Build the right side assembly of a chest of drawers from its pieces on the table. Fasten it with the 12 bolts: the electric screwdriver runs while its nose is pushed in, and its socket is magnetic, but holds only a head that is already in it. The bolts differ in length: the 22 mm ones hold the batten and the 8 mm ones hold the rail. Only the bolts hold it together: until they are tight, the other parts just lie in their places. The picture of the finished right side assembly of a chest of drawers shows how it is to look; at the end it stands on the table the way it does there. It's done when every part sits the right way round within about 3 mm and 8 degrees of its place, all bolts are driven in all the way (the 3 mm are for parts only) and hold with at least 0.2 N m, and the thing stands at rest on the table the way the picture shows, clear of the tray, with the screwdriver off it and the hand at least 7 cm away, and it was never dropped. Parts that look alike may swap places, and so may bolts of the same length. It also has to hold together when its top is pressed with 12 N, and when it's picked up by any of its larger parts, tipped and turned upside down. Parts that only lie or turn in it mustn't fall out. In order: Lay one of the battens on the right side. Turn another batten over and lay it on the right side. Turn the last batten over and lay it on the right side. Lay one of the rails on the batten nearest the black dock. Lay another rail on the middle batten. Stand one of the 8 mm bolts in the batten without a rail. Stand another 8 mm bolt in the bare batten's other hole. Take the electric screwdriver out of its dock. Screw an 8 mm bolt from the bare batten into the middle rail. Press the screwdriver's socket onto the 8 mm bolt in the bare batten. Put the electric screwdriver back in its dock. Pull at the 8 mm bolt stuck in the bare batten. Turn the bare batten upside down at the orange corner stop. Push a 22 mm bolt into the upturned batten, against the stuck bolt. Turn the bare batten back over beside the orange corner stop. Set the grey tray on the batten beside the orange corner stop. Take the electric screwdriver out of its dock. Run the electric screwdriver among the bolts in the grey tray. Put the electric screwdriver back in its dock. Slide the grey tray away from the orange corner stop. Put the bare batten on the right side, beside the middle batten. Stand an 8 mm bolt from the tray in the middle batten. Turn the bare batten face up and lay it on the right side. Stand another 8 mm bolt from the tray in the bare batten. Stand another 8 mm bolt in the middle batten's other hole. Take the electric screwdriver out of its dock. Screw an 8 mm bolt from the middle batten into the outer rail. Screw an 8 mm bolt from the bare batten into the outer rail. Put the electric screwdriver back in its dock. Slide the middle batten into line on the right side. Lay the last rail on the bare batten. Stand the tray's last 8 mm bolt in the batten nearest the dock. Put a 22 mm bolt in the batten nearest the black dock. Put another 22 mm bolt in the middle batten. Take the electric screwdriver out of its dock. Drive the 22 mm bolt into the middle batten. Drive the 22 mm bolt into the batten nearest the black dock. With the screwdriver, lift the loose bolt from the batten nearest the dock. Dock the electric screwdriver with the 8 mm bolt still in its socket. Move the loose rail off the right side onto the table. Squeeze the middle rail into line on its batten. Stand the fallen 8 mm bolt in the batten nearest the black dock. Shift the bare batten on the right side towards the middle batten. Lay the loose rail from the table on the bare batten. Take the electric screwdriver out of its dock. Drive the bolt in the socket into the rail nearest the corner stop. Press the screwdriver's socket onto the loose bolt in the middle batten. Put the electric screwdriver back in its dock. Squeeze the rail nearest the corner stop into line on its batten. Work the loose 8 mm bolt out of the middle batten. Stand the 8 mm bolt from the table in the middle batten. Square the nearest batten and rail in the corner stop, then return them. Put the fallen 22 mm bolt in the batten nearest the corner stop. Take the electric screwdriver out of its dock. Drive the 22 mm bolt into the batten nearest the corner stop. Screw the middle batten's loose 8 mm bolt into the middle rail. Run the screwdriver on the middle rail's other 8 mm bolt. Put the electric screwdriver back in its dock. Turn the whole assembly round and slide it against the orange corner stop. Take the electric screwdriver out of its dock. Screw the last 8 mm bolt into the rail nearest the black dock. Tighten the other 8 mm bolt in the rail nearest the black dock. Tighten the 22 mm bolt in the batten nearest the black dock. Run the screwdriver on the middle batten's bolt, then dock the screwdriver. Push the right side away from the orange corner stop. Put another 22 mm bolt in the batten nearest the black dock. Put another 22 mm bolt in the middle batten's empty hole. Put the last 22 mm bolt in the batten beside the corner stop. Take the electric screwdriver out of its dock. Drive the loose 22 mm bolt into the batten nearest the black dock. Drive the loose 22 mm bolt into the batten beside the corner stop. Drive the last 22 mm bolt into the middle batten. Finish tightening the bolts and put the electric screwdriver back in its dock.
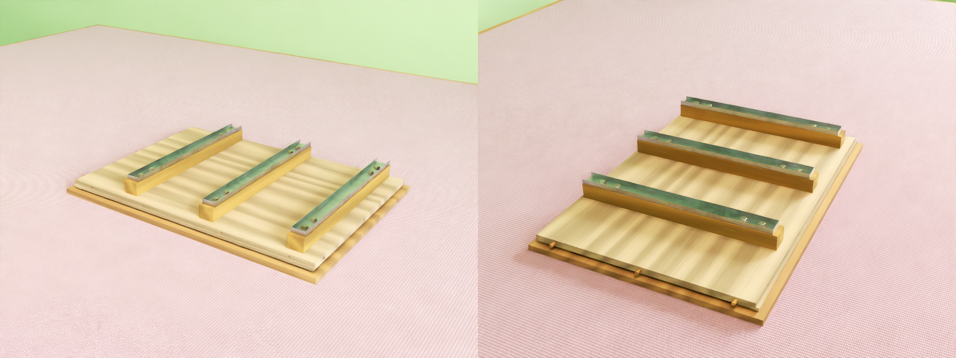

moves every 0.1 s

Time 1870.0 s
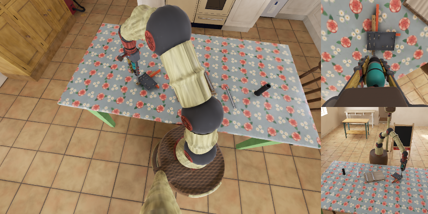C566 R457675394498600496573499431034e506551321

hold
hold
R502502499
hold
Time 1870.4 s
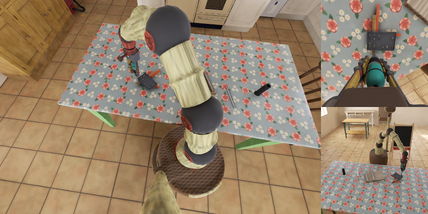C566 R457675394498600496573499432034e506551321

R502503498
R502503498
hold
hold
R502503498
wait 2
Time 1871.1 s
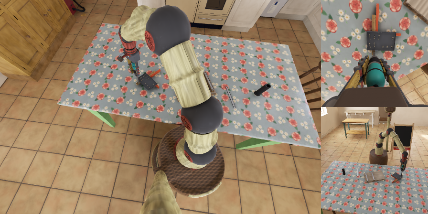C566 R457676394498600496573499431034e506552321

hold
hold
R502503498
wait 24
R502502498
R502500498
R502498498
R502498498
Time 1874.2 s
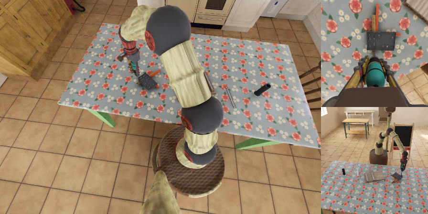C566 R457675394498600496573499431034e506551321

R502498498
R502498498
R502496499
R502495499
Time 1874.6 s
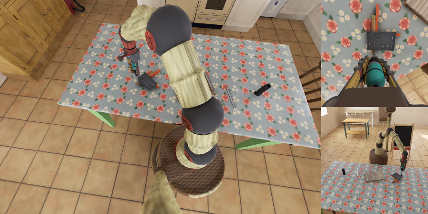C566 R457675394498600496573499431034e507551320

R502494499
R502493499
R502491499
R501491500
